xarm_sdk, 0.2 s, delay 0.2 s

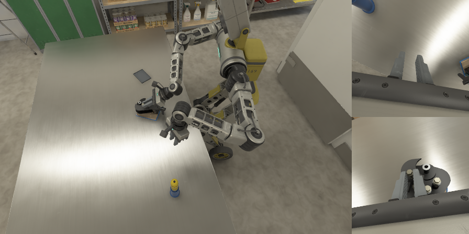R 519 208 855, 84 12 -53, 13 -99 -1, 14. L 343 472 932, 15 10 -98, 55 -83 0, 23. Base. Camera 321 879 1743, 2 -55 -83, -100 -2 0
right.set_servo_cartesian([518.9, 208.4, 854.6, -179.2, -58.3, 7.0])
right.set_gripper_position(105)
left.set_servo_cartesian([343.1, 472.4, 932.2, -179.9, -10.3, 33.6])
left.set_gripper_position(181)
base.move(0.0, 0.0, 0.0)

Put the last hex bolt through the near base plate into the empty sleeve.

right.set_servo_cartesian([518.9, 208.4, 854.5, -179.3, -58.3, 7.0])
right.set_gripper_position(221)
left.set_servo_cartesian([343.1, 479.0, 935.2, -180.0, -9.6, 34.6])
left.set_gripper_position(392)
base.move(0.0, 0.1, 0.0)
